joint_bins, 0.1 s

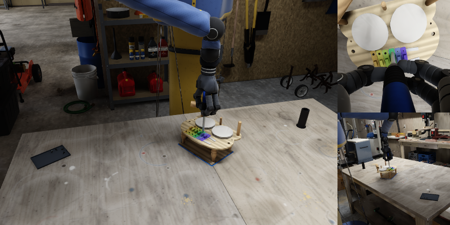R joints 83 -1 -111 96 -71 -13 145, 601 203 198, 7 -2 -100, 74 67 4, 10, tips 0 -19 157, 15 15 159, -15 14 159. Torso joints 947. Base. Camera 1640 344 793, -83 -24 -50, -28 96 0

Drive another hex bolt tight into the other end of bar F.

128 128 128 128 128 128 128 1 128 128 128 128 128 128 128 128 128 128 128 128 128
